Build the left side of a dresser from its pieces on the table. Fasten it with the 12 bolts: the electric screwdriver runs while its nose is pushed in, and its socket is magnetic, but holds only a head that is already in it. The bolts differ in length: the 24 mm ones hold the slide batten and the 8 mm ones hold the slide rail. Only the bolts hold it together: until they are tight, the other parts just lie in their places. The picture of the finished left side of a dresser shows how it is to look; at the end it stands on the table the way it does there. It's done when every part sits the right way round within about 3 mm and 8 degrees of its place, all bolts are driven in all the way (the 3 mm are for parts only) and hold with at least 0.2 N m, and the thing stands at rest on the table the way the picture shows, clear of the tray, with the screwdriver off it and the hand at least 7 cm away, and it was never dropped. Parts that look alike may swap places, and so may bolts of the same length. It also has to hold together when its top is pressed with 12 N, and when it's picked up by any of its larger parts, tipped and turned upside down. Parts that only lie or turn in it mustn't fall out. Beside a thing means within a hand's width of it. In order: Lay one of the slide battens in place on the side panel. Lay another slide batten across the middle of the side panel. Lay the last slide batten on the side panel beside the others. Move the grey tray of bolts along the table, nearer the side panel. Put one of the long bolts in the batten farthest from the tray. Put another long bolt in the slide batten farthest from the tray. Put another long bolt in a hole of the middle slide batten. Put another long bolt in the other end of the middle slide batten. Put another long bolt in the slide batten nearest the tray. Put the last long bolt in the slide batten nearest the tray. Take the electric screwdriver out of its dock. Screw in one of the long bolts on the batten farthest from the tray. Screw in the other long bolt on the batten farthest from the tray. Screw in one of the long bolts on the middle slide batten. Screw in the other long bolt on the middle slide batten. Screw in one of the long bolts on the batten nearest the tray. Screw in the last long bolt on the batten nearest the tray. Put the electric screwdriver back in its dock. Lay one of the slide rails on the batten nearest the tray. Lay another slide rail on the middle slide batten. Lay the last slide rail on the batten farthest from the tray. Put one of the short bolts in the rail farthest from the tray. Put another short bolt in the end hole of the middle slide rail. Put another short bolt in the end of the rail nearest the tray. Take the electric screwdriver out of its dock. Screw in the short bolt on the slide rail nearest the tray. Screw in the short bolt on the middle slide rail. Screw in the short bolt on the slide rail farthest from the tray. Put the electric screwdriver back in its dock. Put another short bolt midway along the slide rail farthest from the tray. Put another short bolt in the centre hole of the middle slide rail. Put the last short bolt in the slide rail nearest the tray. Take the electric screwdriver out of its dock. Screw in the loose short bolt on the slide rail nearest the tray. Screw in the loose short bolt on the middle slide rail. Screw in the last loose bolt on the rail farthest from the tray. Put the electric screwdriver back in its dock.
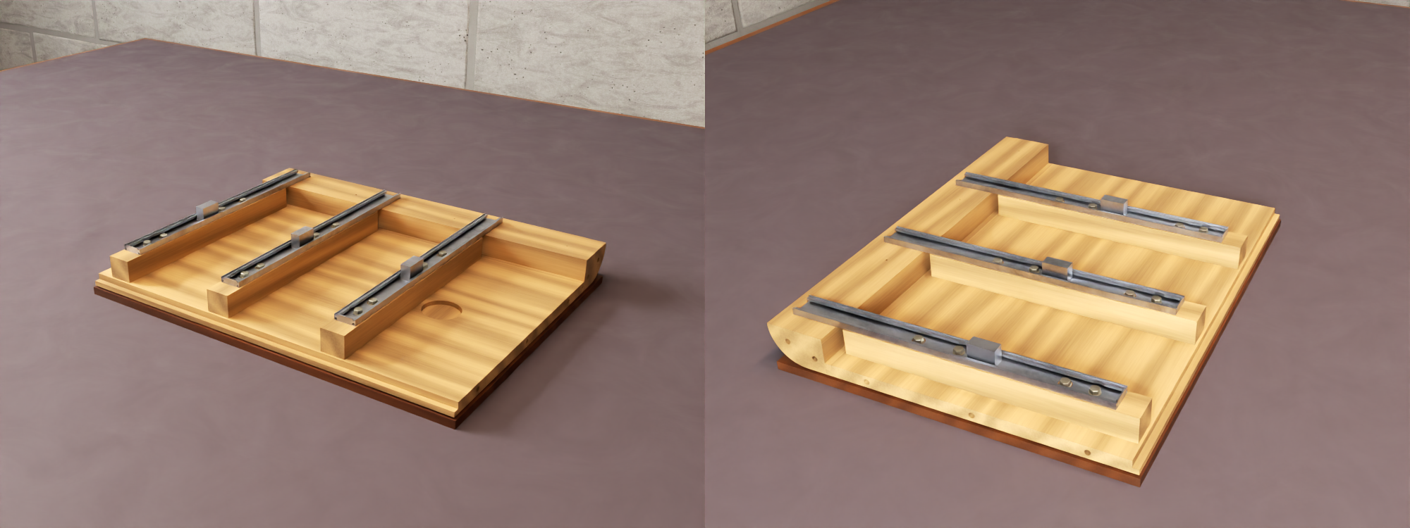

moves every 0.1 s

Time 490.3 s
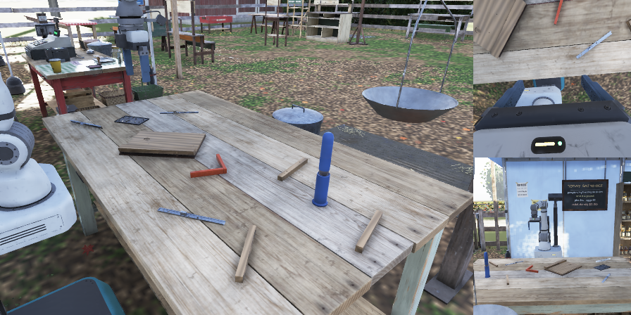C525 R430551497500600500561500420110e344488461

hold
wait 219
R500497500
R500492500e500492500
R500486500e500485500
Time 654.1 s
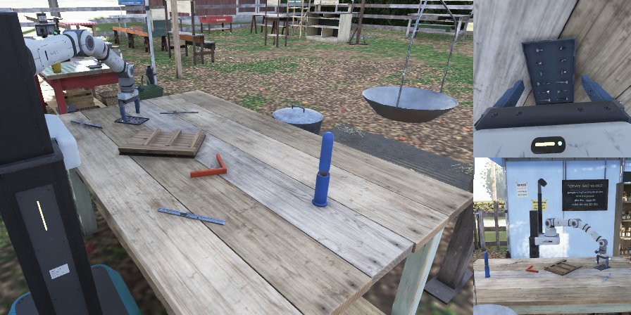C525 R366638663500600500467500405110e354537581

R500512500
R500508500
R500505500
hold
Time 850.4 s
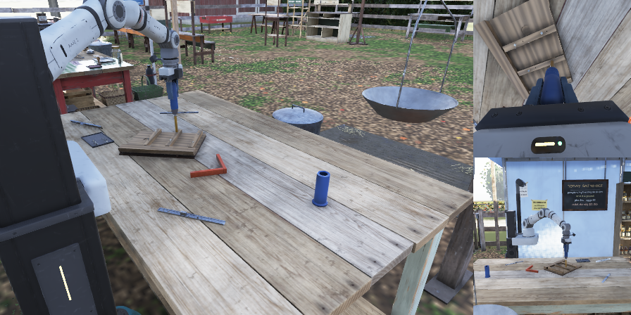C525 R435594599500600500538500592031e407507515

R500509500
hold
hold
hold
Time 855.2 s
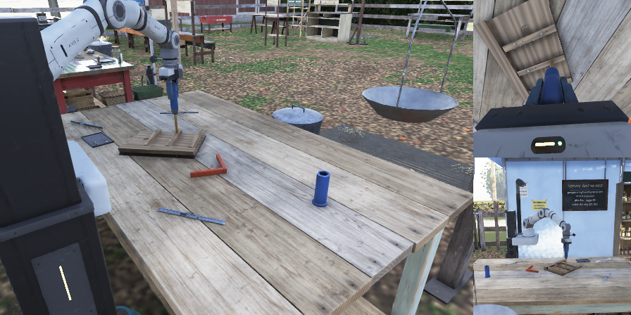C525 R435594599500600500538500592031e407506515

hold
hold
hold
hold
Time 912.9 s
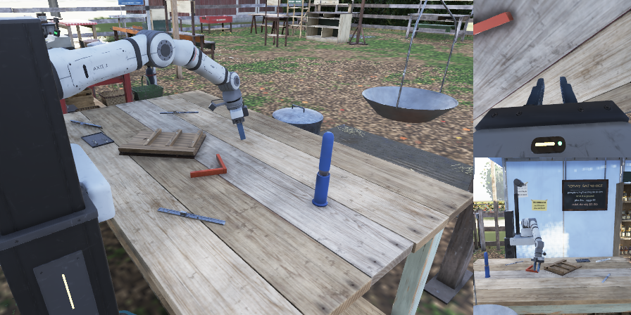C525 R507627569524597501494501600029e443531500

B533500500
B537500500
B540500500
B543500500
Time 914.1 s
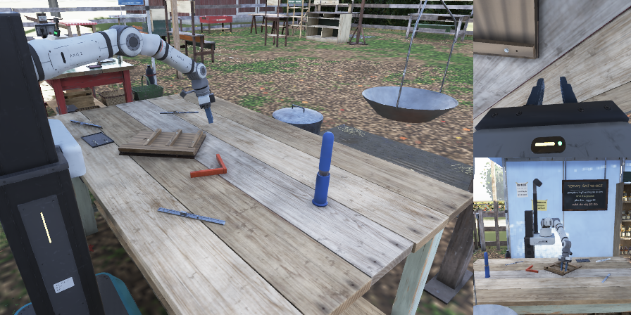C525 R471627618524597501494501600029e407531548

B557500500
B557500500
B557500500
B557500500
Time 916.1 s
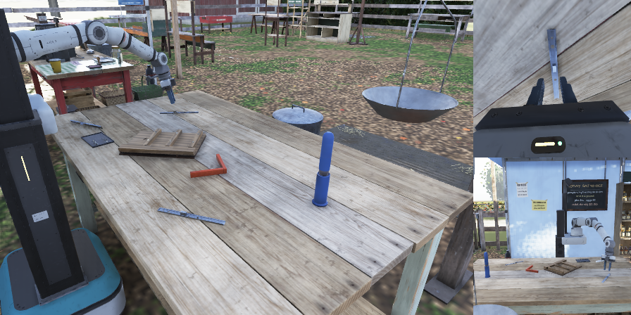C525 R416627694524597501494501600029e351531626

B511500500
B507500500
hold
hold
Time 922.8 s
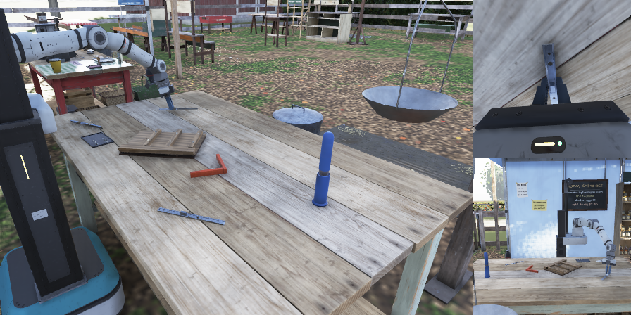C525 R413635694524597500498501600015e349536629

R487483494500511500500
R483485491500515500500
R481488490500517500500
R480489490499518500500
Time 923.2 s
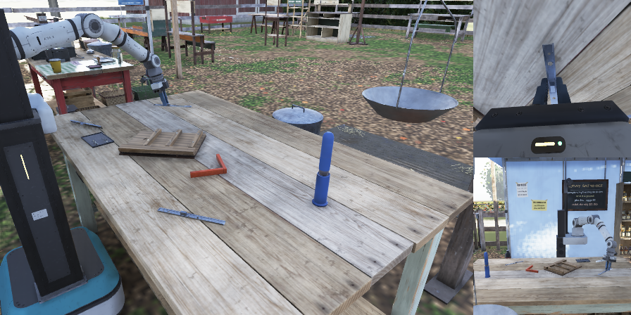C525 R405629690524597495520500598015e346524629

R478490490499519500500
R477490490500519500500
R478490489500518500500
R478490489500518501500
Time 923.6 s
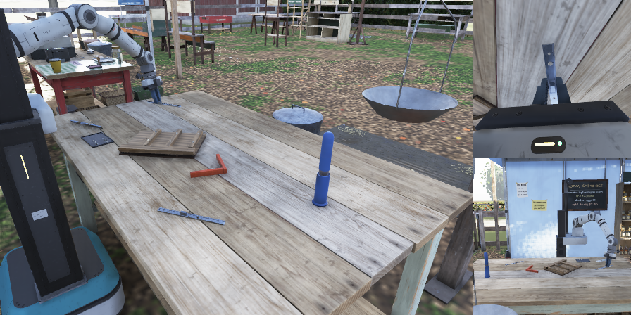C525 R396625686522597489547500589015e342515630

R478492489500519501500
R478493489499519500500
R478494490499518500500
R477496491500518500500
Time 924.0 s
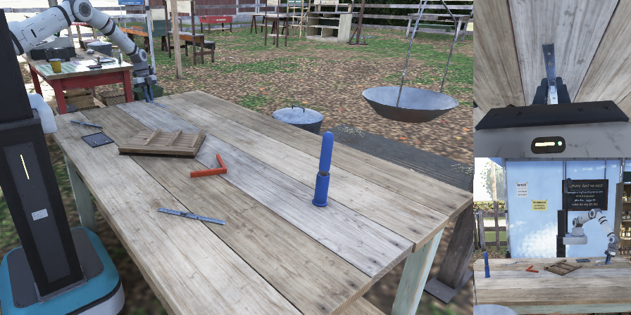C525 R387622682518597483567500574015e338509629

R477496491500519500500
R478496490500519501500
R478497490500518501500
R478498490500518500500
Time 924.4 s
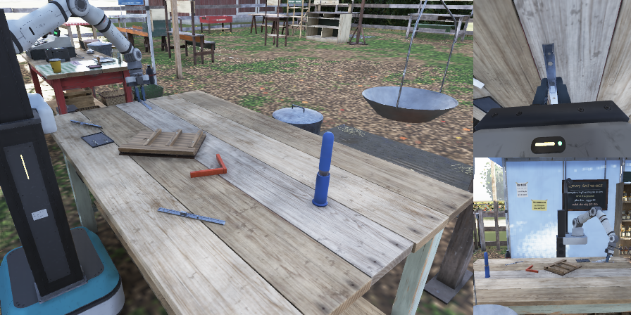C525 R376621677512597479587500550015e335504629

R478499491499519500500
R478500491499519500500
R477501491500519500500
R476501491500518500500
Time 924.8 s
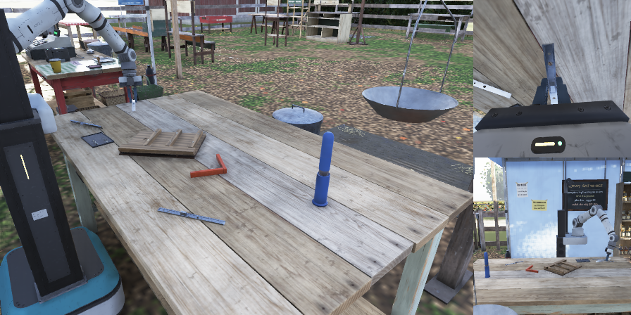C525 R367621674506597476597499523015e332500629

R476501490500518501500
R478502490500518501500
R480502491500517500500
R482501492500515500500
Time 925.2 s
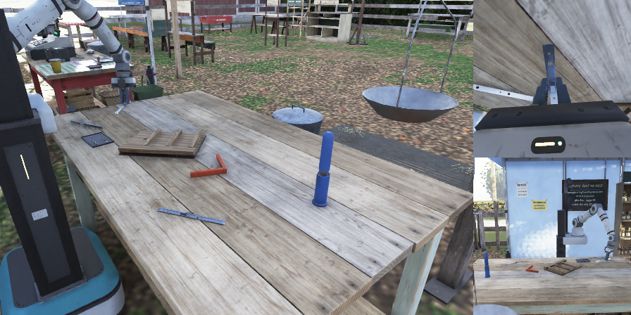C525 R357622670500597476600500497015e329497628

R486501494500512500500
R492501496500507500500
R496500498500503501500
hold
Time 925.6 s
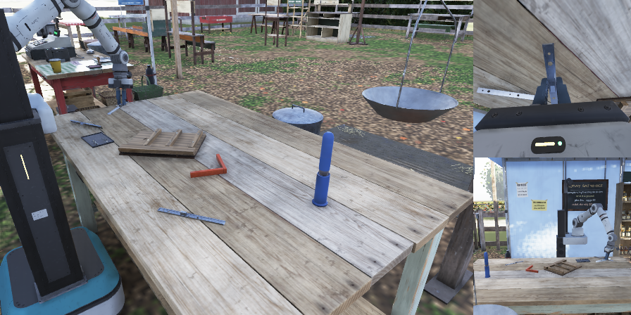C525 R354622668497597476599500488015e328495628

hold
R500500500
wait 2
B498500500
B493500500
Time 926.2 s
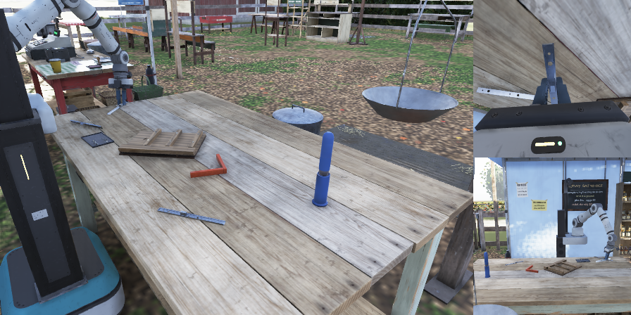C525 R354623668497597476599500488015e328495628

B487500500
R501499499500501500500 B480500500
B472500500
R501499499500500500500 B466500500
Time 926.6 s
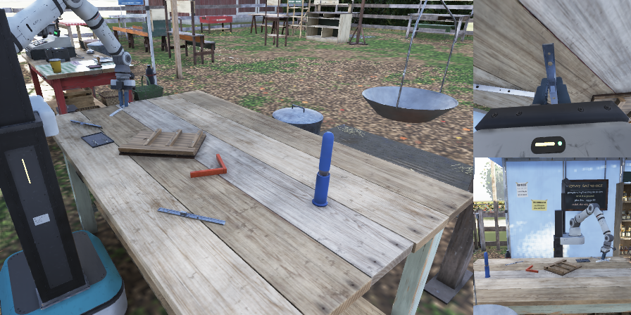C525 R360623659497597476599500487015e334495621

B460500500
R500500500 B455500500
B451500499
B447500499
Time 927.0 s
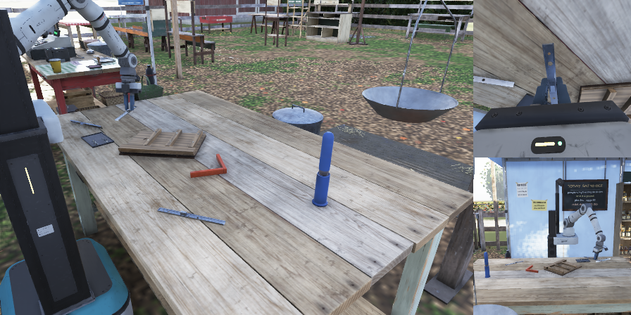C525 R372623643497597476599500488015e345495605

B444500499
R501499499 B443500499
B443500499
B443500499
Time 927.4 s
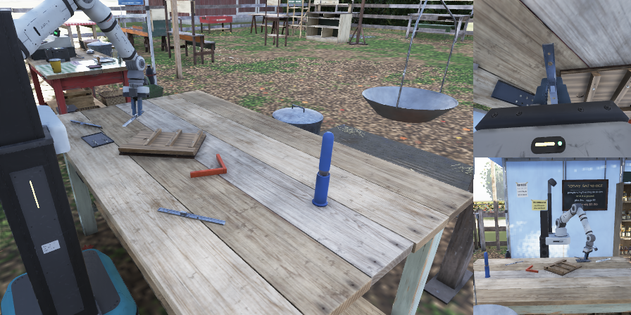C525 R387622623497597476599500488015e359495586

B445500499
B448500499
B451500498
B455500498
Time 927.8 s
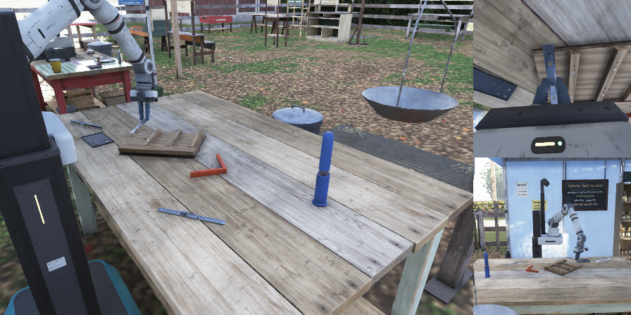C525 R400622605497597476599500488015e373495567

B461500498
R500500500 B467501498
B473501498
B480501499
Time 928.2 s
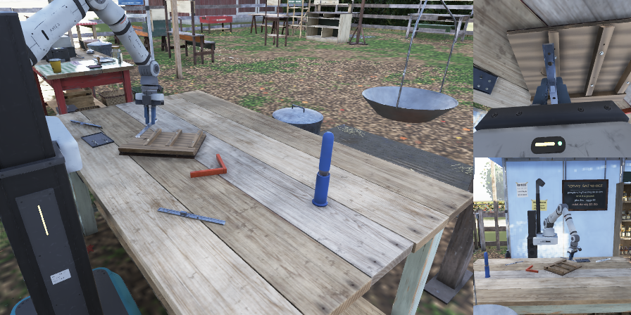C525 R408622594497597476599500487015e382495555

R498500501 B488501500
B495501500
hold
hold
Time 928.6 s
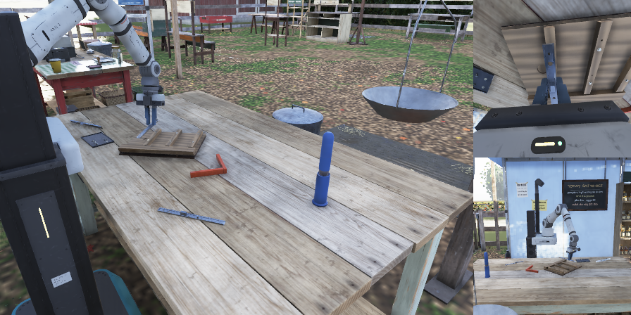C525 R409623593497597476599500487015e383495553

hold
hold
hold
hold
hold
hold
hold
B500500500
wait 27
R500501500
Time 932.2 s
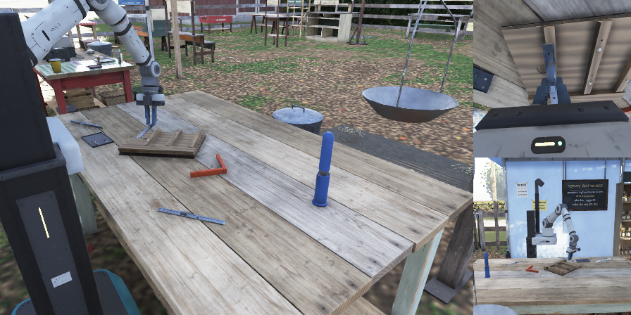C525 R409623593497597476599500487015e383495553

R500504500
R501508499
R501512498
R501515498500499500500
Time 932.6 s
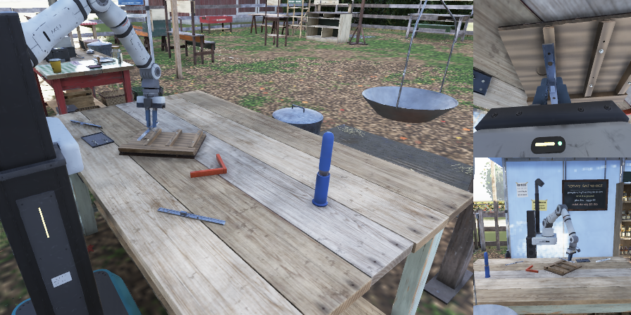C525 R409626593497597476599500487015e384497554

R501515499
R501512499
R501508499
R501505500
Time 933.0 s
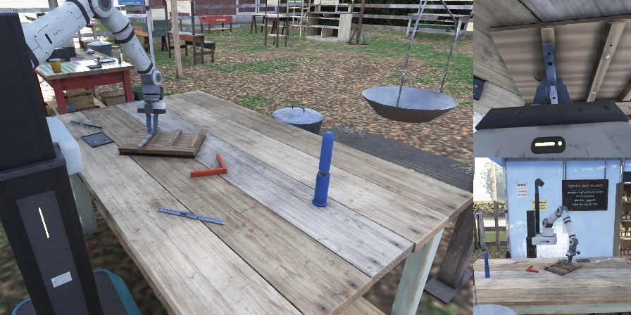C525 R410631592497597476599500488015e385501555

R500504500
R500504500
R500503500
R500503500
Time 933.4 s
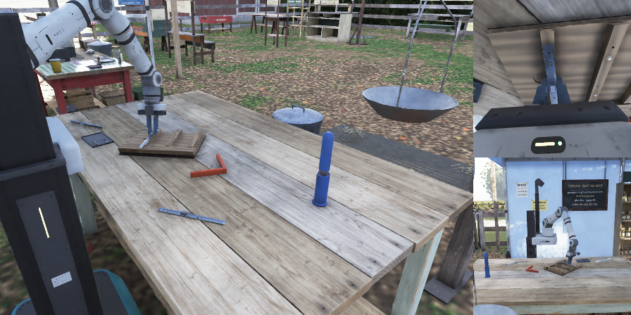C525 R410633592497597476599500488015e385502556

R500502500
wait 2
R500502501
R500502502
hold
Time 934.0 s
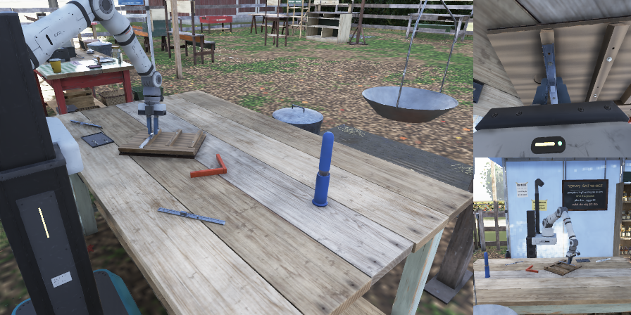C525 R410633592497597476599500488015e385503556

R500501502
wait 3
R501502500
hold
R502502499
hold
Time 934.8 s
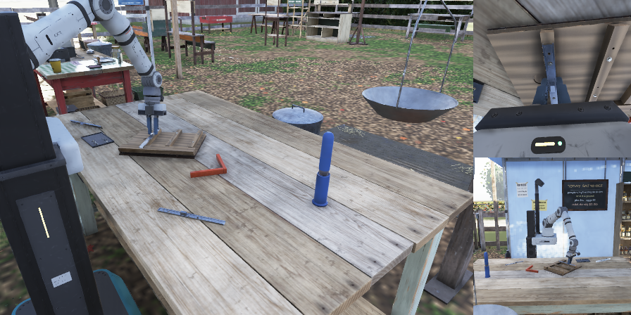C525 R410633592497597476599500488015e386503556

hold
hold
R501502500
R500501500
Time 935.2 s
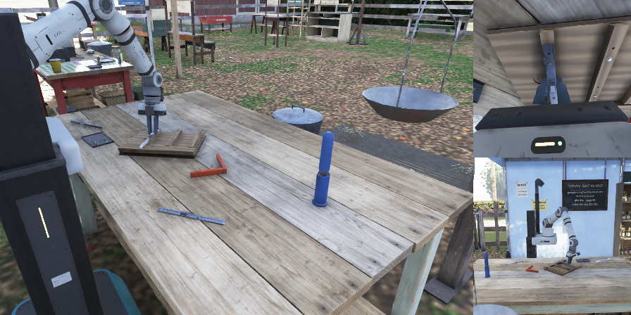C525 R410633592497597476599501488015e386503556

R499501500
hold
R498501500
R498501500
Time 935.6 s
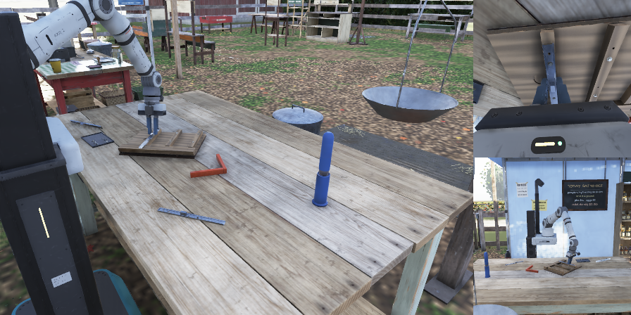C525 R410633592497597476599500488015e385503556

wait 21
R499501500
R500500500
hold
R500500500500500500514
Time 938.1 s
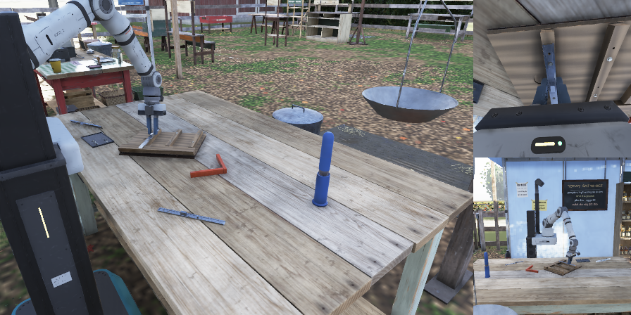C525 R410633592497597476599500488015e385503556

R500500500500500500511
hold
hold
hold
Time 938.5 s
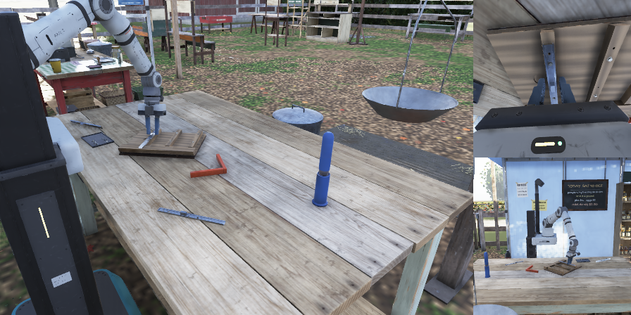C525 R410633592497597476599500488026e385503556

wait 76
R500499500
R500497500
R500493500
R499488500500499500500
